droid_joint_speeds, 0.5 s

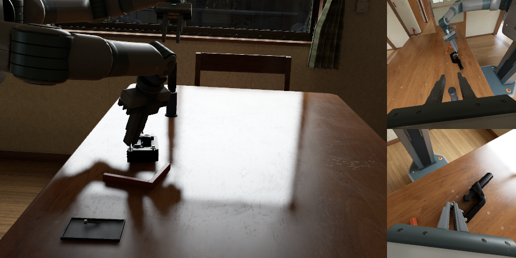R joints 89 34 -98 98 112 -75 -79, 542 -91 67, -30 29 -91, 67 74 1, 11. L joints 85 66 -69 80 -43 88 -70, 602 369 286, 0 -80 -59, -100 0 0, 38. Torso joints 609. Base. Camera 748 -1250 490, -3 95 -31, 100 5 4

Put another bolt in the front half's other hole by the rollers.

[-0.15, 0.01, 0.09, -0.25, 0.26, -0.08, -0.30, 1.00, -0.02, 0.01, 0.00, 0.01, 0.00, -0.01, -0.01, 0.70, 0.009, 0.000, 0.000, 0.000]
